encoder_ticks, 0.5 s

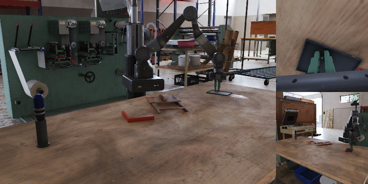R joints -62 57 83 -8 41 96, 390 431 16, 7 -5 -100, 48 88 -1, 10. Torso joints 439. Base. Camera 1902 -624 420, -93 29 -23, 30 95 -1
1348,2691,2987,1962,2517,3137,10,439,0,0,2048

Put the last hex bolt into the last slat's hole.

1349,2692,2986,1962,2517,3136,0,439,0,0,2048
